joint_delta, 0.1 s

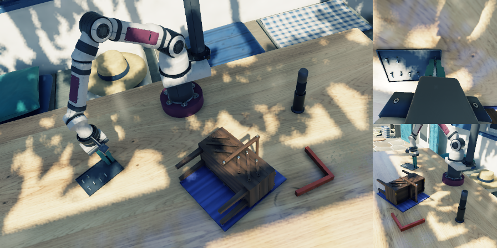R joints 58 45 104 -11 45 82, 199 -317 17, -6 12 -99, -44 89 13, 6. Camera 971 -83 947, -67 5 -74, 24 96 -14

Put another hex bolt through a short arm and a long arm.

R498493499499508499494
